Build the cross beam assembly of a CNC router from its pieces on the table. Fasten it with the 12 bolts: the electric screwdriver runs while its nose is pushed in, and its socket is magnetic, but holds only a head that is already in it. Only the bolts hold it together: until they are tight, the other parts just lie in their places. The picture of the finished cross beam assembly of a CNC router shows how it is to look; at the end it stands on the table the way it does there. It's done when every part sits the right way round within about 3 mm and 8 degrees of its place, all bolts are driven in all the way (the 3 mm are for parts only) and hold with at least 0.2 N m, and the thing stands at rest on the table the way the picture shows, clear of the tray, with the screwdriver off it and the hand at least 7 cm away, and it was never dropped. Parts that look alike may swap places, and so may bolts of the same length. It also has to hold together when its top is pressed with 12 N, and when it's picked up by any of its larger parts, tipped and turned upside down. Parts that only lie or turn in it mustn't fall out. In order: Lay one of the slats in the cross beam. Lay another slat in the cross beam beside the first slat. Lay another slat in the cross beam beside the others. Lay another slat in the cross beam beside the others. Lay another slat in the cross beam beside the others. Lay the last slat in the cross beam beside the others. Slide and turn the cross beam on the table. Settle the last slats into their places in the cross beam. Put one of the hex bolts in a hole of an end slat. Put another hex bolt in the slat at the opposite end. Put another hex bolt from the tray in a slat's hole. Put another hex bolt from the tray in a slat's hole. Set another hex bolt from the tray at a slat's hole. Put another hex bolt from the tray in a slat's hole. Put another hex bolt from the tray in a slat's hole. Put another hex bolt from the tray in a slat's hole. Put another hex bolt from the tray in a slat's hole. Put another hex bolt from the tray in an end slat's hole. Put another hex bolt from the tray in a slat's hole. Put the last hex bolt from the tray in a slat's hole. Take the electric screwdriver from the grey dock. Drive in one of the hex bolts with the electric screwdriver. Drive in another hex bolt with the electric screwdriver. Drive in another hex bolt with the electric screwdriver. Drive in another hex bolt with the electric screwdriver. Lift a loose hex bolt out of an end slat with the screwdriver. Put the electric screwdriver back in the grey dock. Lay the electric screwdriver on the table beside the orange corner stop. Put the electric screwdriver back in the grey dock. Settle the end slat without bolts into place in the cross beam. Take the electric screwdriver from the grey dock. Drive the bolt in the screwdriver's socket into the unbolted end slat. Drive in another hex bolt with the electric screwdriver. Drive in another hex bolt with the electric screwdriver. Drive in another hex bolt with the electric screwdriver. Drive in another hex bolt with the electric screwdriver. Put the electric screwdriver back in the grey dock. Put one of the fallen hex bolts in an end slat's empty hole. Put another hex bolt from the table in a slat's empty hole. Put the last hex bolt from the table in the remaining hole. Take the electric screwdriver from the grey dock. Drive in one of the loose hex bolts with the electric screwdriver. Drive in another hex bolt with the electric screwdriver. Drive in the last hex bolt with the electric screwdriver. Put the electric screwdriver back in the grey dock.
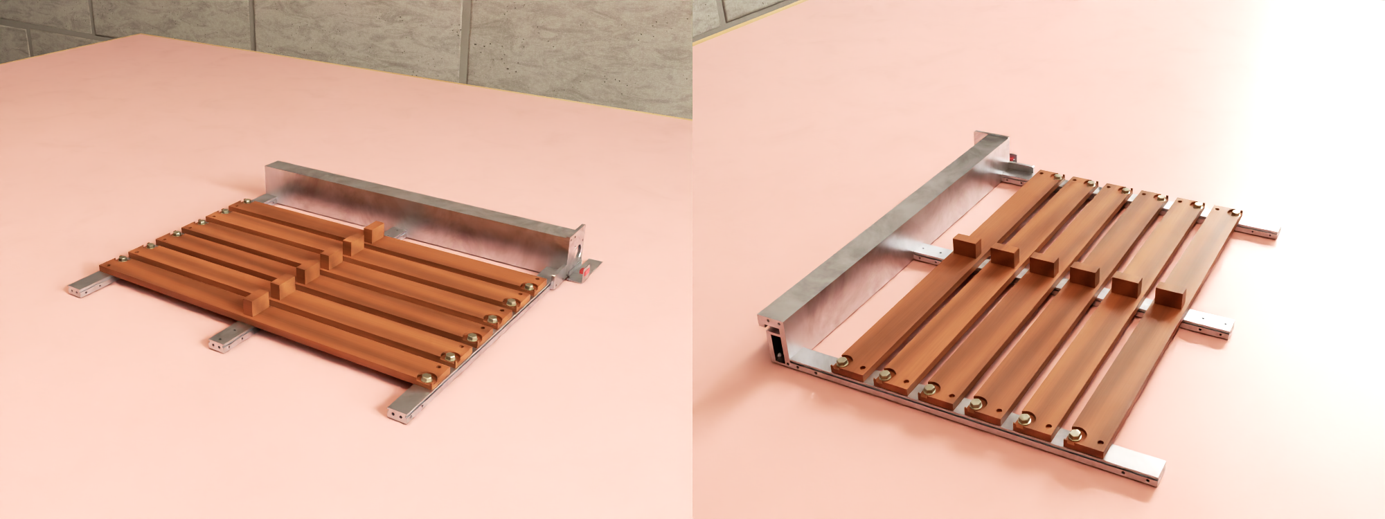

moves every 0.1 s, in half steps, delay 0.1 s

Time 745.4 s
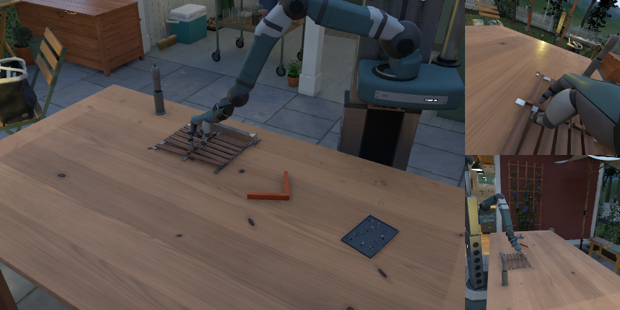C534 R467704580476591466418500557014t515527624i516567626m506544572e548580580

R504500500500500500500m500500502
hold
hold
hold
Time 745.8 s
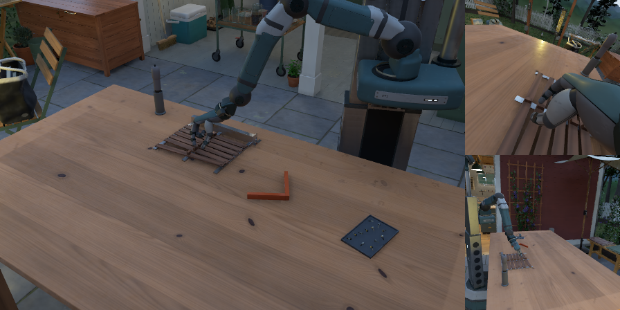C534 R468704581476591466418500557014t515527624i516567626m506544574e548580580

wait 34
R496498500502498499500i500499499
R480496493505492497500t500504500i500495499m500500499
R467496486509486495500t500507499i500492498m500500497
R461506482511484494500
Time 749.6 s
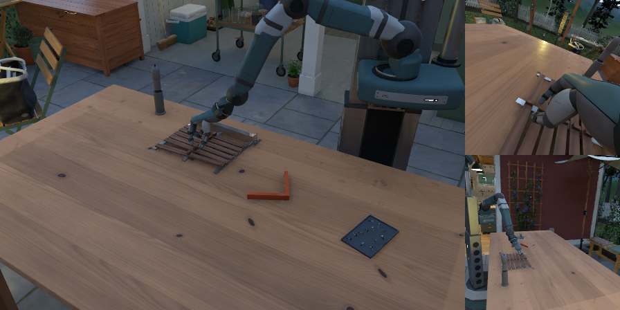C534 R465703580479592467416500554010t515529624i516564625m506544573e548580580

R463518486507488496500t500505499i500495499m500500497
R479524491504494498500t500496501i500505502m500500502
R495522496i499506502
R500512500
